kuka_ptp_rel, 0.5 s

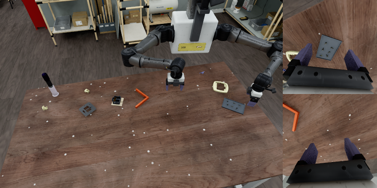R joints 92 43 -81 107 95 -100 67, 501 -191 989, 0 0 -100, 5 100 0, 78. L joints 85 59 -90 103 86 -86 -66, 515 335 869, 0 0 -100, 94 -34 0, 94. Torso joints 232. Base. Camera 1284 -392 1824, -66 -1 -75, 2 100 -2

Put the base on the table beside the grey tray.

R: PTP_REL {A1 -2.52, A2 15.15, A3 -2.44, A4 4.94, A5 -2.67, A6 4.10, A7 -9.04}
L: PTP_REL {A1 0.07, A2 0.00, A3 -0.06, A4 -0.08, A5 0.02, A6 0.01, A7 -0.08}
